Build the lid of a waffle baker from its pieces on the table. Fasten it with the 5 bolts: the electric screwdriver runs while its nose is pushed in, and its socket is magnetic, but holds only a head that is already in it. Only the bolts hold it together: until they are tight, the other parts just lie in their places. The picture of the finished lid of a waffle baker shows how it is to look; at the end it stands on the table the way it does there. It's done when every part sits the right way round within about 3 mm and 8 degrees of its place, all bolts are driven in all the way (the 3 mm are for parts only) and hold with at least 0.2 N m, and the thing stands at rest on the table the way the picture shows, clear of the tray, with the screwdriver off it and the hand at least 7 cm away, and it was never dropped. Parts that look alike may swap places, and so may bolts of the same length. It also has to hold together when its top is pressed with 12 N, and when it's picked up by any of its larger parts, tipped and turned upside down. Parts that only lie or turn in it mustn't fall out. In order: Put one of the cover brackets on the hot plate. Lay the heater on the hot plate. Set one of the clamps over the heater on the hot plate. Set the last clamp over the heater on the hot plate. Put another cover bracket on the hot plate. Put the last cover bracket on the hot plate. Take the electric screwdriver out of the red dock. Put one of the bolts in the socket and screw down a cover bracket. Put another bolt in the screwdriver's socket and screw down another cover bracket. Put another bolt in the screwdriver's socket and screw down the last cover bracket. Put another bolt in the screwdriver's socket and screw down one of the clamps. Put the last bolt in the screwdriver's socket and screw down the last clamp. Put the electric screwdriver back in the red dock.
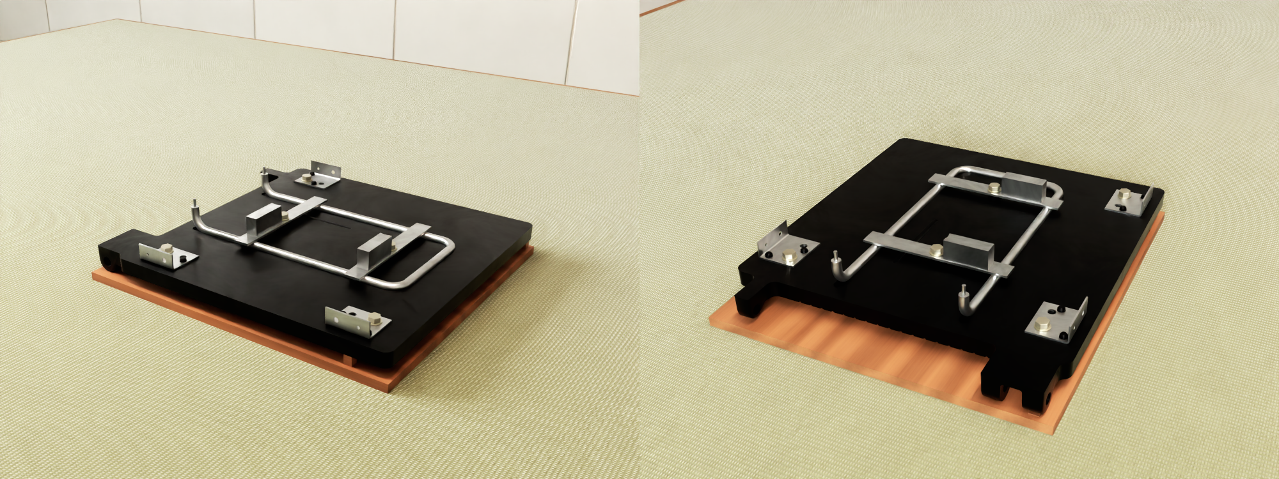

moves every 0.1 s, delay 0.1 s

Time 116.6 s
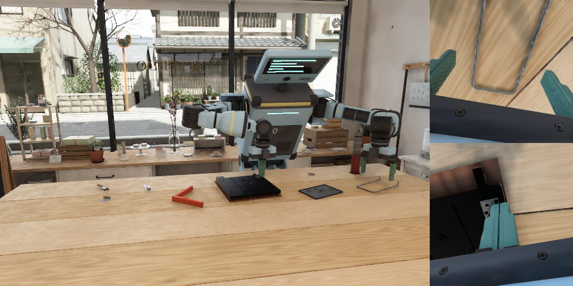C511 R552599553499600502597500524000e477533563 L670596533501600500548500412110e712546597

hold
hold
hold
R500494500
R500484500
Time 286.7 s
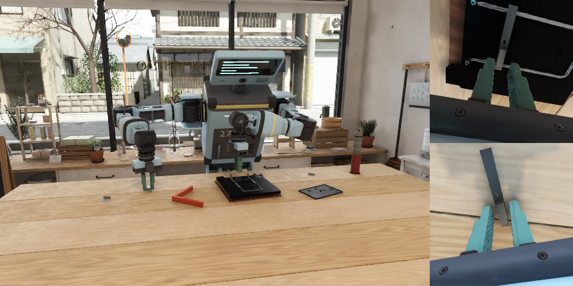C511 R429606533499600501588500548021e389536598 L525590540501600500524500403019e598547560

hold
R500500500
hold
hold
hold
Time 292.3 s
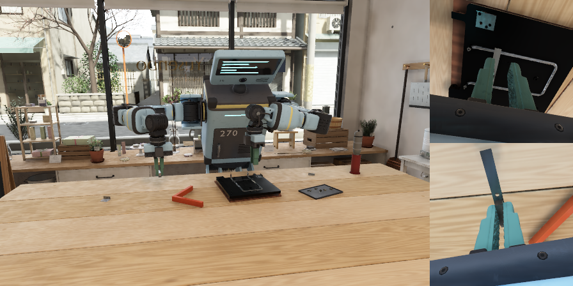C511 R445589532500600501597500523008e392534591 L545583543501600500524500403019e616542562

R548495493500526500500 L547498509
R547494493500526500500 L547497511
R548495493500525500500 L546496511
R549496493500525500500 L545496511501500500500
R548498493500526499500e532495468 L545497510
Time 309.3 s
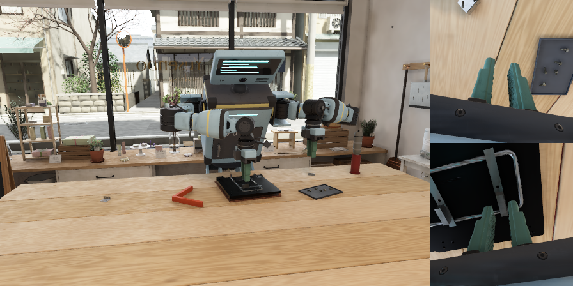C511 R530591519502600500524500403019e456533542 L608579556501600500524500403019e667540603

hold
R500500500
hold
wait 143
R500498500 L500500500500501500505
R499490500 L501502502500507500500
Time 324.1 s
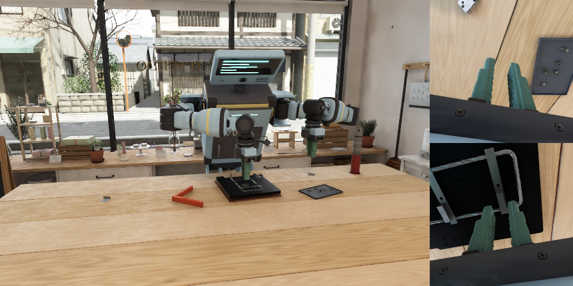C511 R530590519502600500524500403019e456532542 L608579556501600500524500403020e667540603

R494484499500497500500 L502504505500514500500
R479486498500488500500 L503505508500521500500
R463492497500480500503 L504507509500528500506
R454498497500474500500 L504508510500531500500
R450501498500472501497 L504508510500532500504
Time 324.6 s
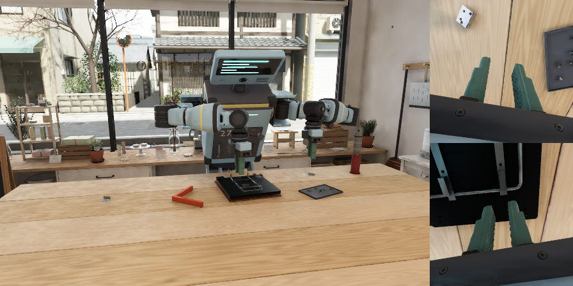C511 R521584518502600501540500408019e448530543 L609581559501600500493500400030e668541606

R449502498500471501500 L504508510500532500500
R449502497500471500500e459499518 L504508510500532500500
R449502496500471500500 L504508510500532500500e505498511
R450502496499471500500 L504508510500532500505
R449502496500471501500 L504507510500532500500
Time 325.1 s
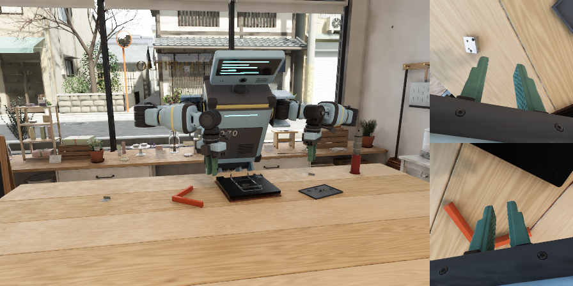C511 R493585517502600501582499442016e425531553 L611586564501600499438500422034e671542612

R448502496500471501500e468500525 L504508511500533500500
R448503496500471500503 L505508511500533500500e503499513
R448503496499471500500e472500526 L505509511500532500500
R448505497500471501496 L504510511500532500500
R450501496499471500500 L504507510500532500505
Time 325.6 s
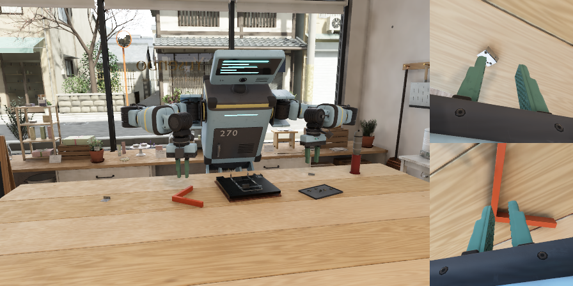C511 R465587515501600501600499493019e408533567 L614591570501600499404501472039e673541619

R450505497500471501500 L504508510500531500500
R451504496500471501500 L504507508500529500497
R451505497500471500500 L503506507500523500500
R451506497500471500500 L502504505500515500500
R451508496500471501500 L501502503500507500500
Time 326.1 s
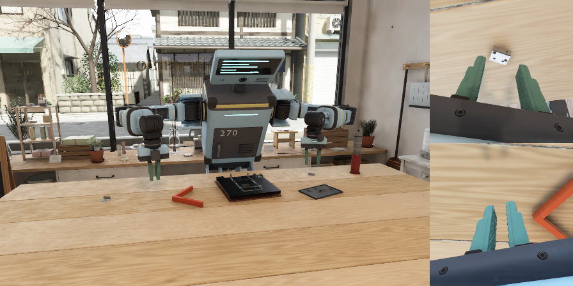C511 R438589513500600501589500546015e398534580 L616594575500600498403501526041e675541625

R450508495500471501500
R450506496500471500500
R450505497499471500500
R451505498499472500500
R453505499500473501500e497497506
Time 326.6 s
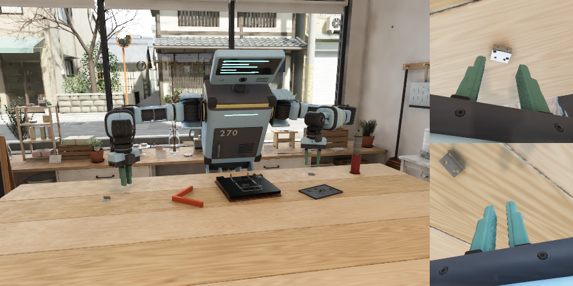C511 R411592511500600500553500585015e394535587 L616595576500600498405501532041e675541626

R464504498500479501500
R475502498500486500500
R488501499500493500500
hold
R500500500
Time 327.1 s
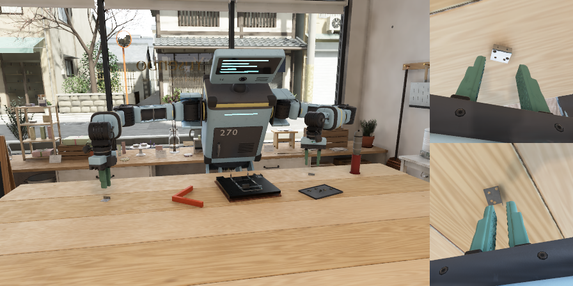C511 R394594511500600500522500598015e393534589 L616595576500600498405501532041e675541626

hold
hold
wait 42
R500505500
R500514500500499500500
R500520499
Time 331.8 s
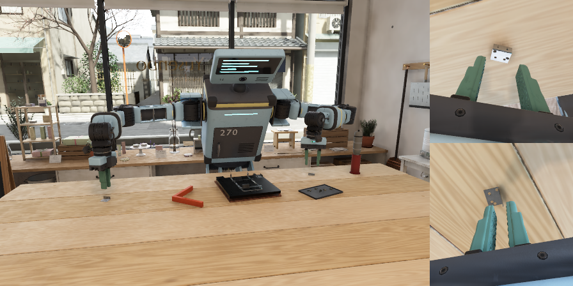C511 R394597511500600500521500598015e393535589 L616595576500600498405501532041e675541626

R500520499
R501517499
R501513499
R500509500
hold
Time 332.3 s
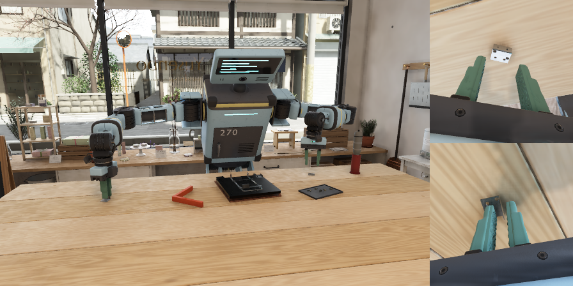C511 R395605510500600500521500598015e394537587 L616595576500600498405501532041e675541626

hold
R500500500500500500485
hold
hold
hold
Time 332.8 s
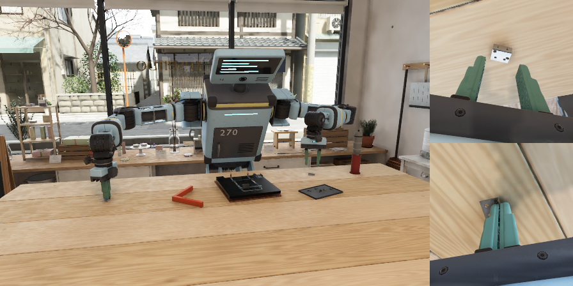C511 R395605510500600500521500598000e394537587 L616595576500600498405501532041e675541626

hold
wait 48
R500500500
R500493500
R500484499
R504473499500498500500
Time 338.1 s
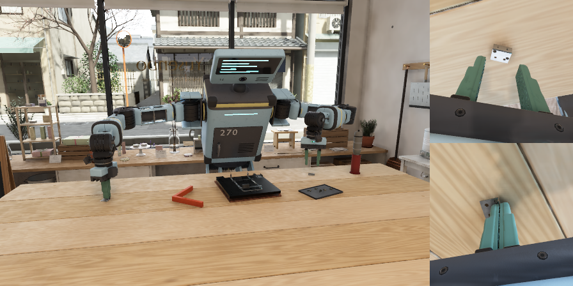C511 R395603510500600500521500598000e394536588 L616595575500600498405501532041e675541626

R511466499500495500500
R524471498500489500500
R537480498500482500500
R545489498500478500500
R547493499500477500500e506496489
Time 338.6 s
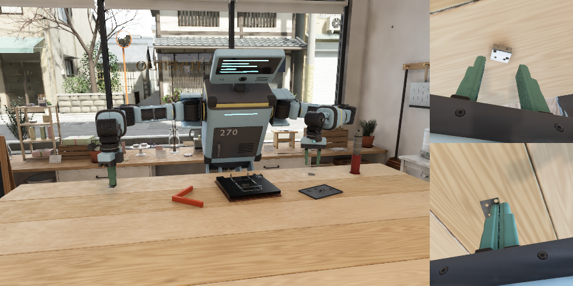C511 R407589509499600499500501600000e394534586 L616595576500600498405501532041e675541626

R547496500501477500500 Le500501499
R548496501501476500500e508497485
R546497501501477500500
R546494498499477499500
R547498499500477499500 L500501500
